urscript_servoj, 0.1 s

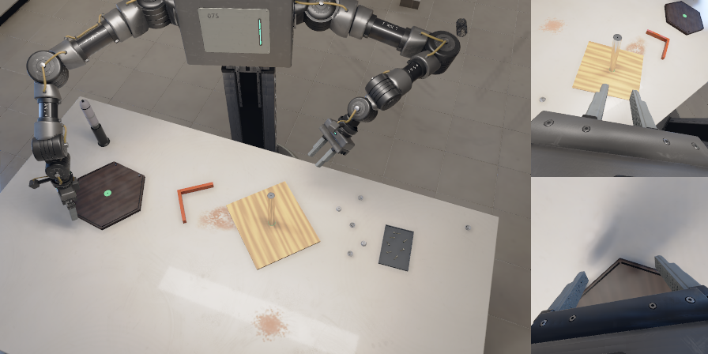R joints 78 55 -113 70 -52 -8 -18, 535 -577 54, 14 -18 -97, -81 -58 -1, 110. L joints 57 75 -67 131 -43 -5 -102, 436 268 247, 36 -61 -71, -86 -50 0, 36. Torso joints 795. Base. Camera 1290 200 1402, -56 -6 -83, -7 100 -3
servoj([1.3647, 0.9626, -1.9807, 1.2161, -0.9061, -0.1353, -0.3228]) # right
rq_move(0) # right
servoj([0.9926, 1.3109, -1.1719, 2.2946, -0.7591, -0.0858, -1.7879]) # left
rq_move(172) # left
set_torso([0.795])
set_base([0.000, 0.000, 0.0000])

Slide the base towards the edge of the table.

servoj([1.3595, 0.9605, -1.9811, 1.2104, -0.9009, -0.1338, -0.3250]) # right
set_base([0.000, 0.000, -0.0002])
